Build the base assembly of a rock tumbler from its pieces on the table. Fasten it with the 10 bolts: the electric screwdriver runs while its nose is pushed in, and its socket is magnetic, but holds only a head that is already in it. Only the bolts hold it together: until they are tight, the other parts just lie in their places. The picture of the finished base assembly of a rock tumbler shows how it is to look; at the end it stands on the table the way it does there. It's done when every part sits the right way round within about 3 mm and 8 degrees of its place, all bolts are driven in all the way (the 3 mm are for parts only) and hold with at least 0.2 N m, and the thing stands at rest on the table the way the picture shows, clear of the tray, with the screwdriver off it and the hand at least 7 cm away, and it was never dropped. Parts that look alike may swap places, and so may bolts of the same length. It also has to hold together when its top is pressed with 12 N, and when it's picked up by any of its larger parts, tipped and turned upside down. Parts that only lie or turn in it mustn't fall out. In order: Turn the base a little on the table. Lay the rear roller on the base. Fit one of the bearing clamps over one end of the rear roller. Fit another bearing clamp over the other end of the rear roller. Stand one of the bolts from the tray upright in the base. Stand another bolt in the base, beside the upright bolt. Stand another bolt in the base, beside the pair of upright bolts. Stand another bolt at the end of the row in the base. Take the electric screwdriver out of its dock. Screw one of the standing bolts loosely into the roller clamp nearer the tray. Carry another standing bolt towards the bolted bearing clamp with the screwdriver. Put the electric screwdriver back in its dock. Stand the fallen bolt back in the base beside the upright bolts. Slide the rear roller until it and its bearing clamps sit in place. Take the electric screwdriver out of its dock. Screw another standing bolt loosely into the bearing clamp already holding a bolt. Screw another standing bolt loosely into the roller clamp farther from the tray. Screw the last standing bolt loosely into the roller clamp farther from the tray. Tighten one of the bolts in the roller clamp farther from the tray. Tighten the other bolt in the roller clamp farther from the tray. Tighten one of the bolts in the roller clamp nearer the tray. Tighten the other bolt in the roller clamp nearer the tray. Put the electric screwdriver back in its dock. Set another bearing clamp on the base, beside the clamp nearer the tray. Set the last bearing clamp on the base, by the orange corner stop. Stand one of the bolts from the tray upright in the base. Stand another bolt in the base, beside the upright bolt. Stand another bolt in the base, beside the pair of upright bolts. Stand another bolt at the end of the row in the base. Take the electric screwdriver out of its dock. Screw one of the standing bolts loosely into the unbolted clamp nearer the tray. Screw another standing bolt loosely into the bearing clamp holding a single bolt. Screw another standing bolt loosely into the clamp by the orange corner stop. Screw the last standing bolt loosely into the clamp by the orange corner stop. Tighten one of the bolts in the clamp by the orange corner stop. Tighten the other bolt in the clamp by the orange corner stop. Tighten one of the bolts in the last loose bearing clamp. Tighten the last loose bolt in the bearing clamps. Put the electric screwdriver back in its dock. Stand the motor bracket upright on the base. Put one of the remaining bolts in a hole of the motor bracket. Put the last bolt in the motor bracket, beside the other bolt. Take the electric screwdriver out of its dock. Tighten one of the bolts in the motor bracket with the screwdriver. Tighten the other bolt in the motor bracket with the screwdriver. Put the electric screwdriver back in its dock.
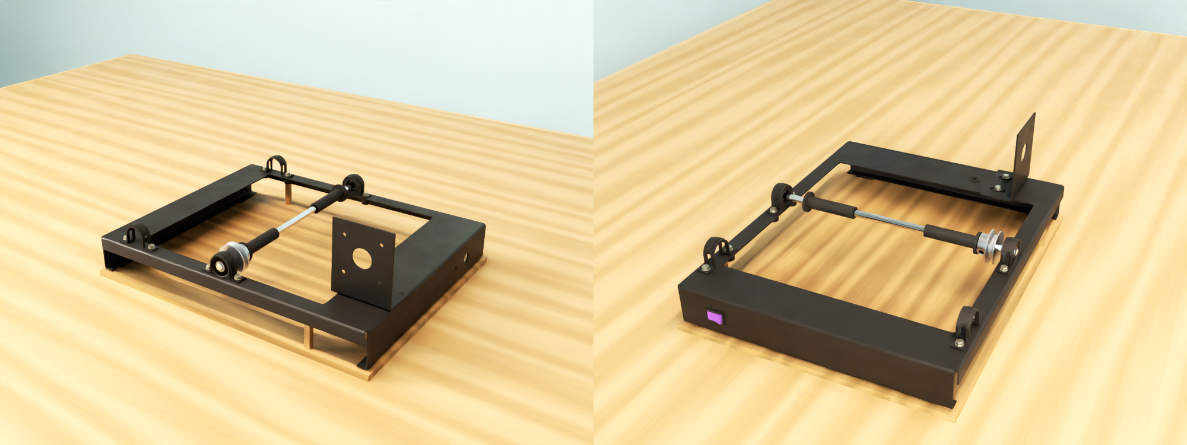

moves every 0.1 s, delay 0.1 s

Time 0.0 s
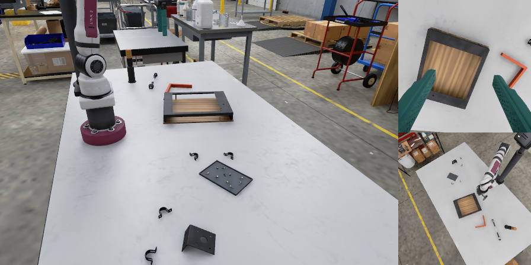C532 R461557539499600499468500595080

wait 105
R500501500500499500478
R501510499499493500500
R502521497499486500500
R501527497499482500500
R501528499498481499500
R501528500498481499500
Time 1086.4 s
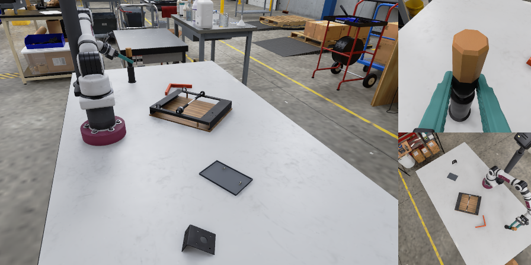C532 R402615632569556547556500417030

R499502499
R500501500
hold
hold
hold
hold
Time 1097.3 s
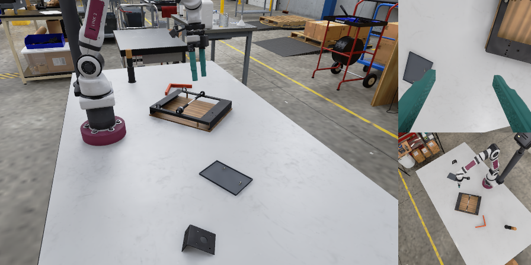C532 R500584481510598481536514592080

R505502473503518498500
R504503472502518498500
R504503472503519498500
R504503473503519497500
R504503472503519497500
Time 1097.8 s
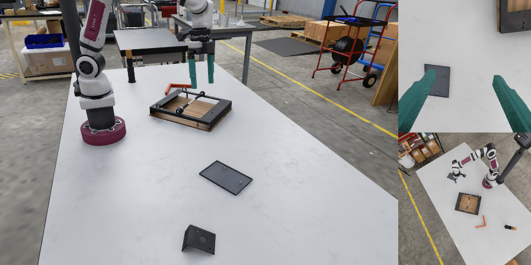C532 R503586466507599485566507575080

R503503473503518498500
R502503473503518498500
R501504474503519497500
R501504474503519497500
R502503474503518497500
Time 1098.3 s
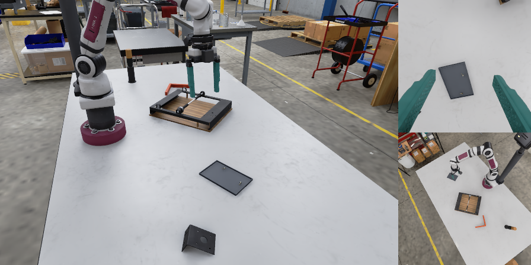C532 R504588451507599490589498545080

R502502473502518498500
R502501478502515498500
R501501489501508499500
hold
R500500500
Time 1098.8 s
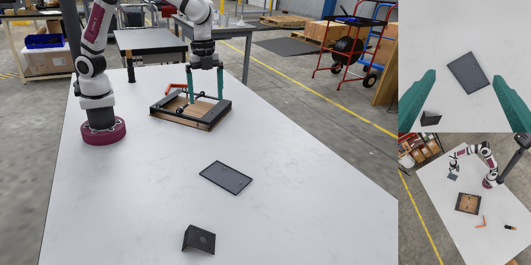C532 R505589441508599492597494522080

hold
hold
R500500500
R500501491501506499500
R500502479502513497500
R501503473502517497500
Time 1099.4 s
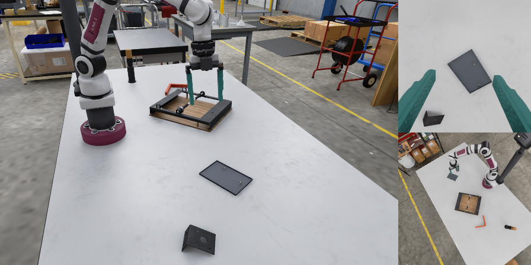C532 R505589439508599492598494520080

R503504472503518497500
R502504473503519497500
R501503472503519496500
R500503471503519496500
R499503470503519497500
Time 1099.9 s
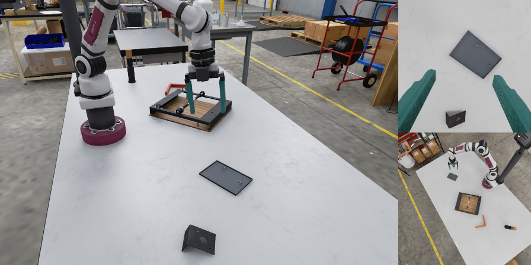C532 R506591423512599495598487482080

R497504470503518497500
R496505469503518496500
R496506469502519496500
R496506469503519496500
R497506470503518496500
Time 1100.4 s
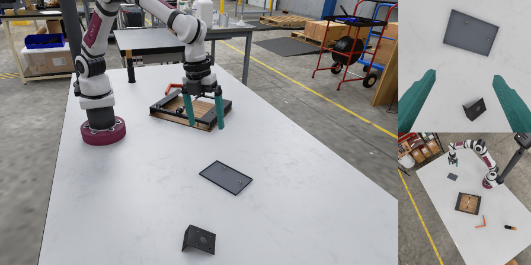C532 R504594407517599497585484449080

R497508470503518496500
R497508470503518496500
R496508469503518496500
R496509469503519496500
R495511470504519496500
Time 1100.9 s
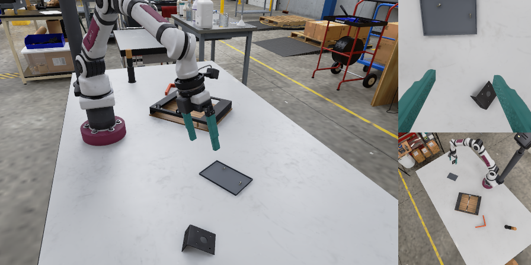C532 R503598391523597498562484423080

R495513470504518496500
R494514468504518496500
R493516468504518496500
R492517469504518496500
R493520469504518496500
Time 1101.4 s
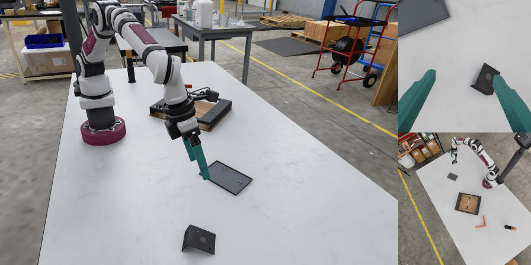C532 R499605374528596498532488406080

R493523469505518496500
R493525471505517496500
R493527473504517496500
R493528476504515496500
R493527479503513497500
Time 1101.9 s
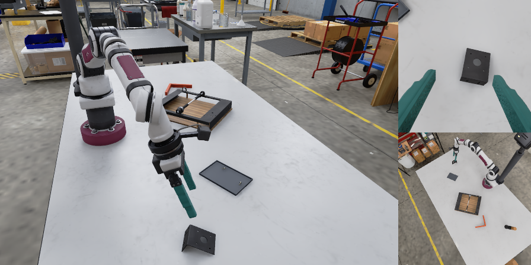C532 R496618359534594497500497400080

R495518485502509498500
R499508494
hold
hold
hold
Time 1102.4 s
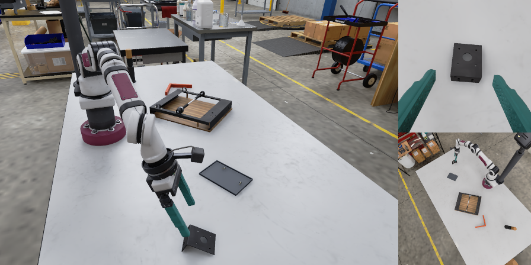C532 R494625354536593496489500401080

hold
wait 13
R500503499500500500490
R502511497
R503518497
R504520497
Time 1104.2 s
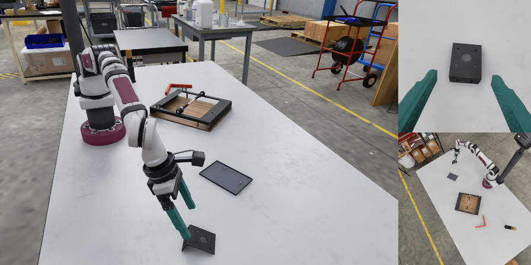C532 R494628354535593496489500401070

R503519497
R503517499
R503515499
R503512499
R502509499
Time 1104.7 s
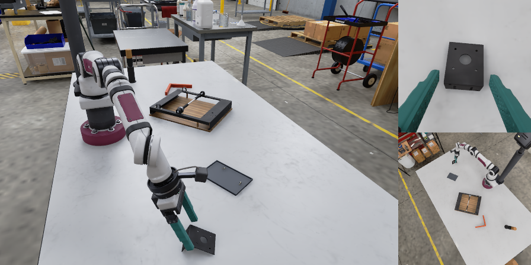C532 R496637353535593496489500401070

R502507500
R502506500
hold
hold
hold
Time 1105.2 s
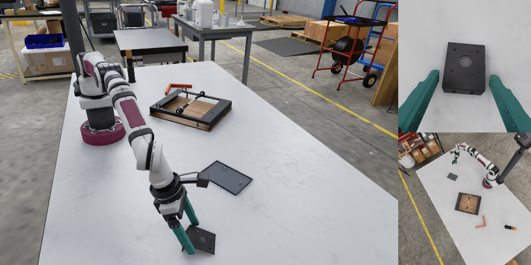C532 R497640353535593496489500401070

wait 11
R499501501
R499501501500500500494
hold
hold
R500500500500500500494
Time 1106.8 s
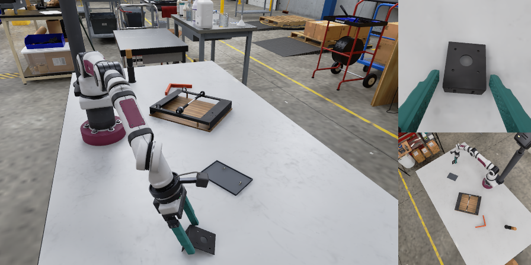C532 R497640353536593496489500401068

R500500500500500500494
R500500500500500500494
R500500500500500500494
hold
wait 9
R499498501500499500500
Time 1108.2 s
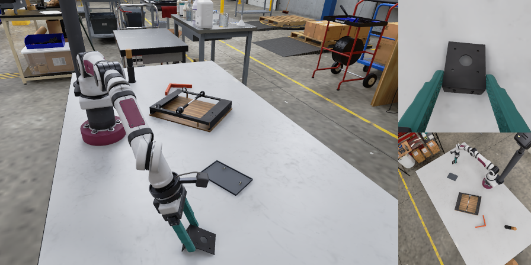C532 R497640353536593496489500401058

R498492503500498501500
R495487507500495501500
R491487512500491501500
R486491517501487502500
R483493522501484502500
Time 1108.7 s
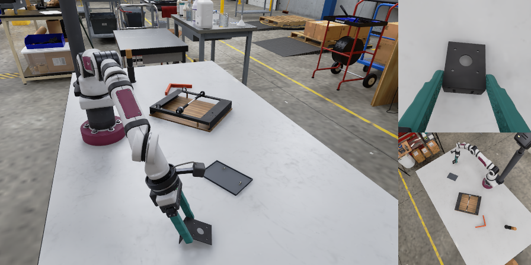C532 R494635357535594499499499400058

R480494525501482502500
R477496526501482502500
R477498527502481501500
R480498527502480501500
R481498527501481500500
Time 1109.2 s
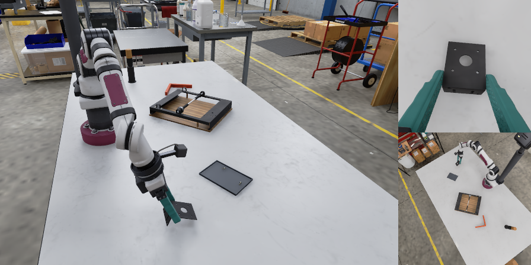C532 R483633370532594510531500405058

R481500526501482499500
R483502523501484499500
R486504519502486499500
R489506515501490499500
R492509510501494500500
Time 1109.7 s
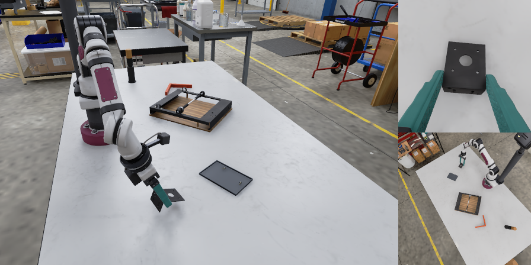C532 R474634381529593520557500418058

R496508506501497500500
hold
hold
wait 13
R499501500
R499504500
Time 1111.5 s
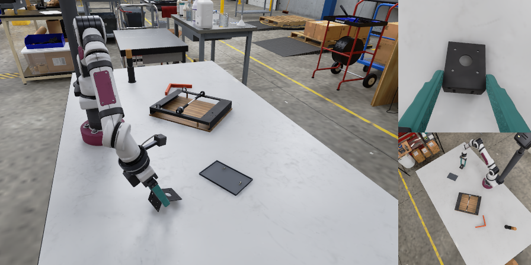C532 R473636384529593522560500420058

R499506499
R500506499
R500504499
R500503500
R499503500
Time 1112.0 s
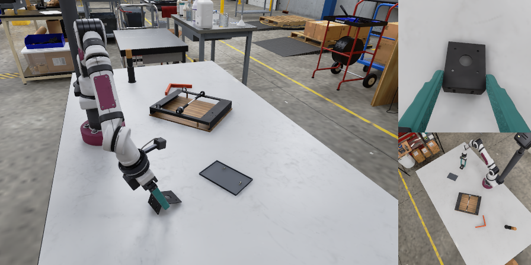C532 R473639383529593522560500420058

hold
R500501500
hold
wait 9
R500499500500500500515
R500499500500500500512
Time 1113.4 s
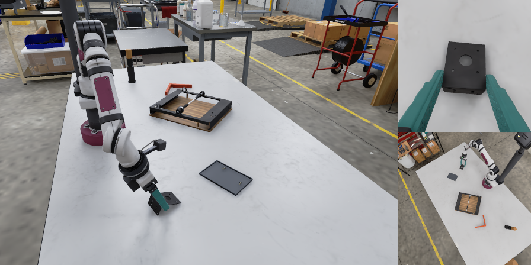C532 R472640383529593522560500420058

hold
hold
hold
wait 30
R499494499500500501500
R498488499
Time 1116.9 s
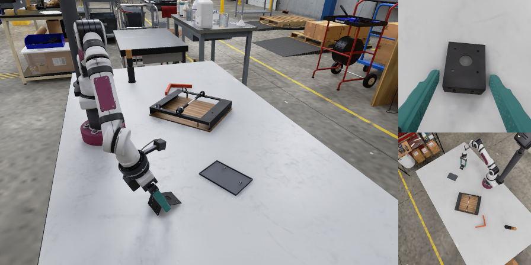C532 R472639383529593522560500420070

R499486500499499504500
R499486501498499507510
R501489502497499510500
R502492503495498513500
R503493503494499515500
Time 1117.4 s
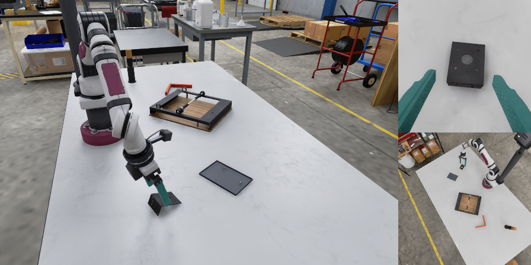C532 R472633383517597518561504421080

R504493503493499515500
R504495503491500515500
R504496503490500515500
R504496504489500514500
R504495504489499513500
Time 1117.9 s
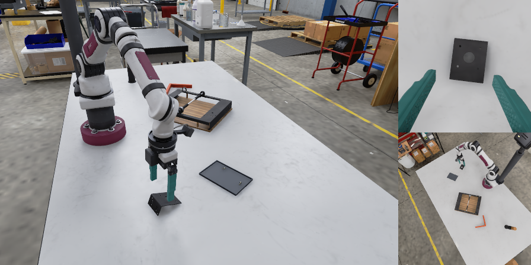C532 R474630385490599503560508420080

R504494503488499512500
R505494503487500511500
R505495503487499510500
R504496502488499508500
R503498501492499505500
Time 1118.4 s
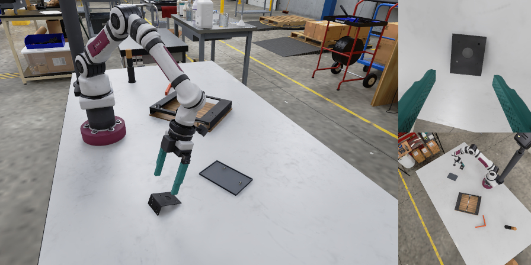C532 R476627387471594482560503420080

hold
hold
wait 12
R500500500500500500490
R499505499
R498513498
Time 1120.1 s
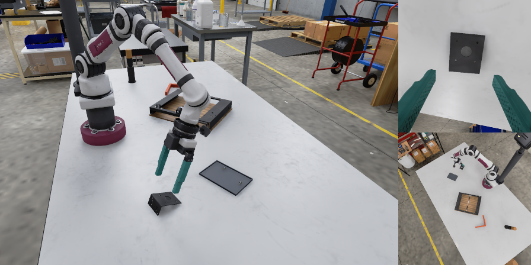C532 R477627387468591475560500420080

R497518498
R496519497
R496518497
R497516498
R498513498
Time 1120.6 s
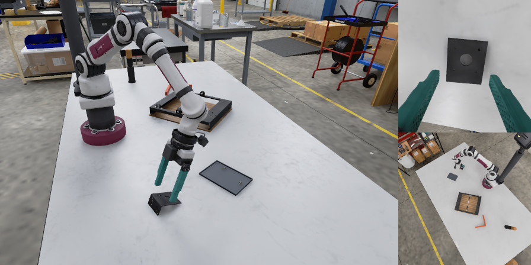C532 R475635385467591475560500420070

R498510498
R498508499
R499507499
R499505499
hold
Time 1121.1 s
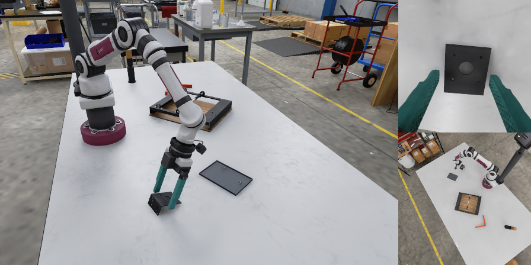C532 R474641385468591475560500420070

hold
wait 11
R500501500
R500501499500500500494
hold
R500500500500500500494
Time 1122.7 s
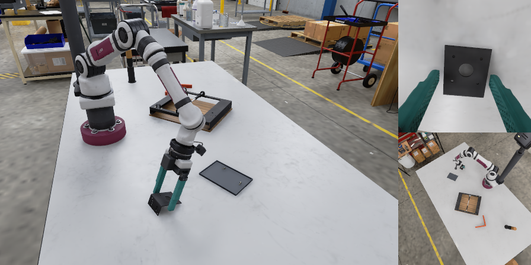C532 R474641384468591475561500420069

R500500500500500500494
hold
R500500500500500500494
hold
hold
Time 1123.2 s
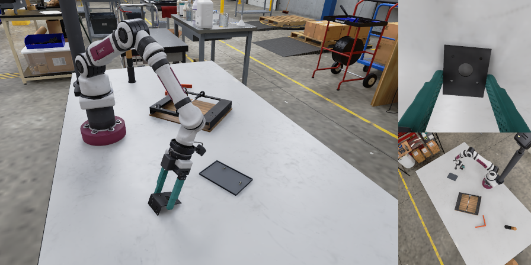C532 R474641384468591475560500420058

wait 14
R501497501501500500500
R502490503502500500500
R504485509504499499500
R506485517507498499500
R507486525511497498500
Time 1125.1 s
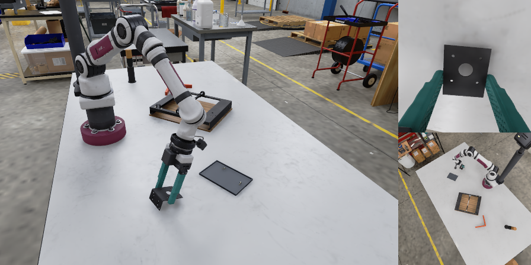C532 R475637387469593479561503421057

R509487531514496497500
R510488535516495496500
R510488536517495495500
R510489536518495494500
R509490535518495494500
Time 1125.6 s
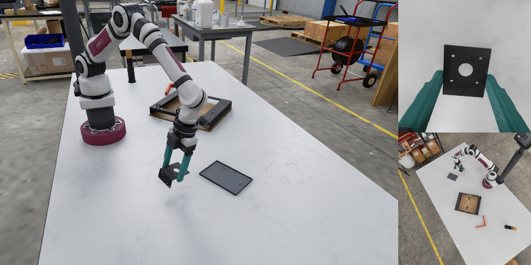C532 R480630404476597501569517429057

R509491534518495493500
R510492533517496492500
R510493532517496492500
R510495532517496492500
R511495531517496492500
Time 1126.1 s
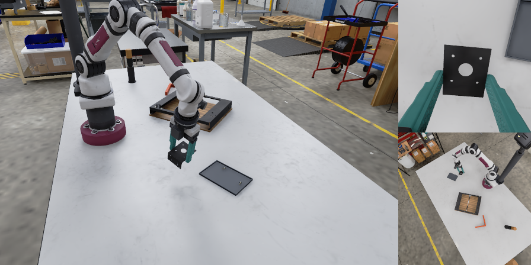C532 R485626422487595529577527443057

R511495531517496491500
R511495530517497491500
R510495529517497490500
R509496528516498490500
R509497529516498490500
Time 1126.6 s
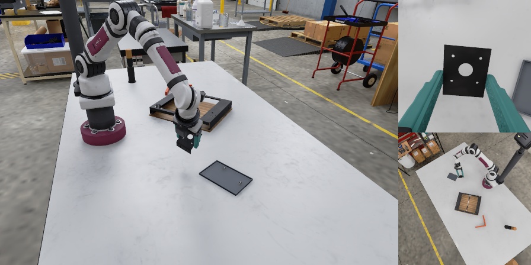C532 R491623438499584555585529457057

R510497529517499490500
R510496529517499490500
R509496529516500490500
R509496530516501489500
R510495529516501489500
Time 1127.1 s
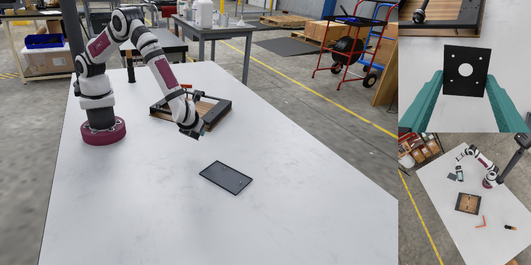C532 R496622453512564576591524466057

R511495528516502489500
R510495529516503490500
R510496531516503490500
R510497534515504489500
R511498536515505489500
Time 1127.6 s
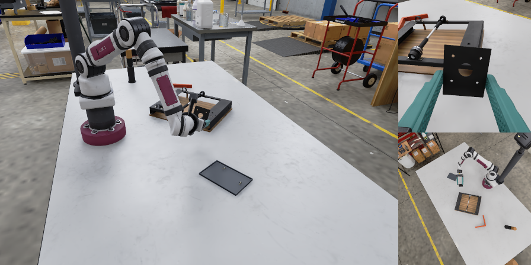C532 R501619469525536590593516468057

R512499537515506489500
R512499538514507489500
R512500538511507490500
R511502537509507490500
R509505532507507492500
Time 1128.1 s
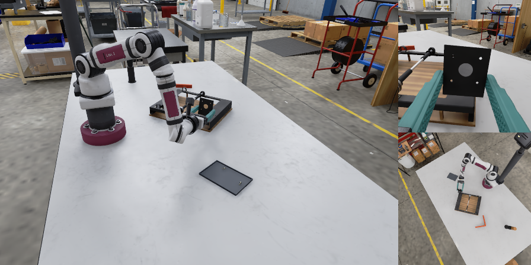C532 R508619489539509592592506460057

R506507524504506494500
R504509515502504496500
R502510509501502497500
R501509505
hold
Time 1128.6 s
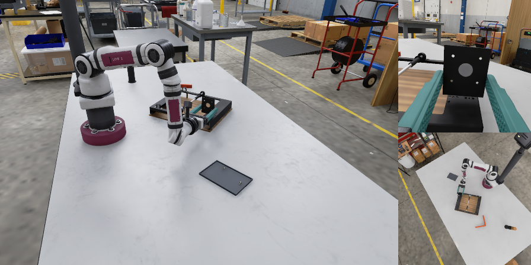C532 R510623499546500589589500454057

hold
R500500500
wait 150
R500501500
R500503501
R500504501
R500504500499501501500
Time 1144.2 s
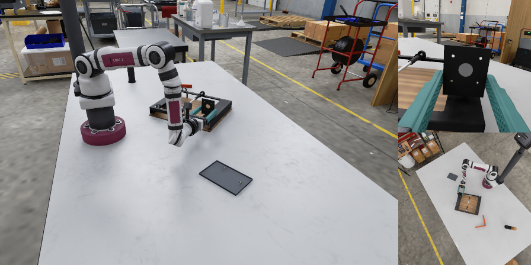C532 R510624499546500589589500454057

R500504500
R500504500
R500503500
R500502500
hold
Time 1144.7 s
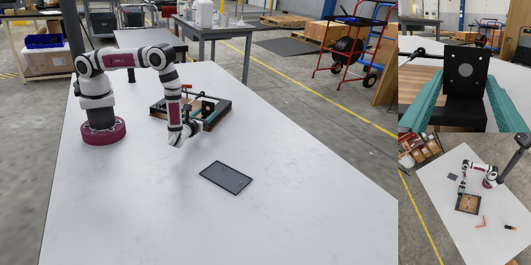C532 R510626499547501588588500453057

R500501500
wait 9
R500501500
hold
hold
R501501501
hold
R500501501
hold
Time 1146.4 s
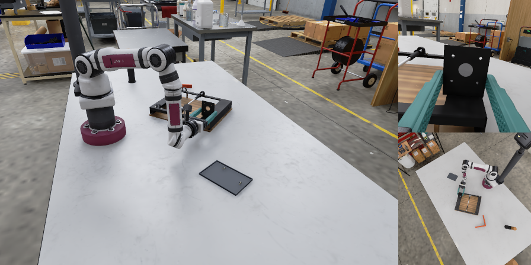C532 R510627499547501588588500453057

R499501501
R499501500
hold
hold
R500501499
hold
R501501500
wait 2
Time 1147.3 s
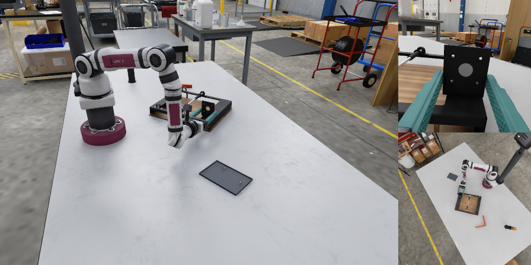C532 R510627499547501588588500453057

R500501500
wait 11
R500500500499500500515
R500500500499500500513
hold
hold
hold
hold
hold
hold
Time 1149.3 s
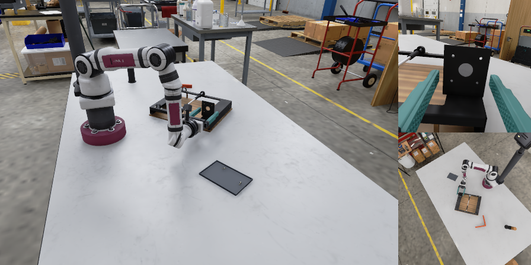C532 R510627499547501588588500453070

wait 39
R499499499
R497496494
R496493489499499498500
R496492487497497495500
R497492487495496493460
R500495486492495490460
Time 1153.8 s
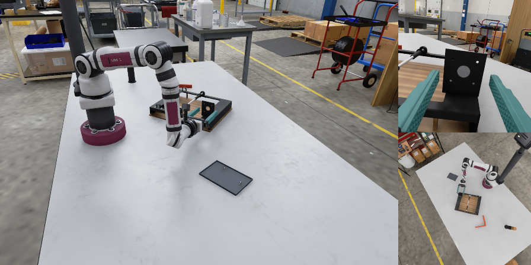C532 R509624495546502589589496454070

R502497486490494488460
R503499487489493487463
R504499487489492487500
R504499487489492487500
R504499487489492487500
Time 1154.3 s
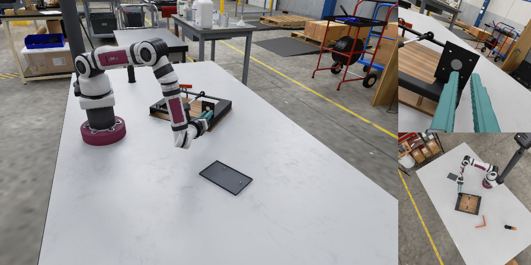C532 R510623487535510593589467470015

R504500487488492487500
R504500487488492487500
R504500486488492488500
R504501486488492488500
R504501486488492488500
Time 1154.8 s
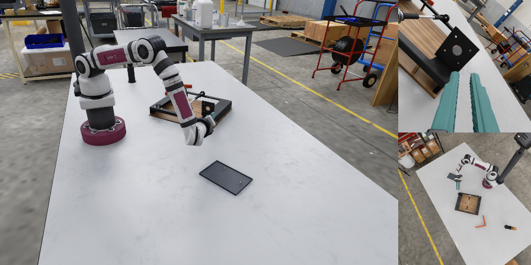C532 R512622480524523594581442493015

R503501487488491488500
R503501487488491489500
R504500488488491489500
R504500487488490489500
R504501486487490490500
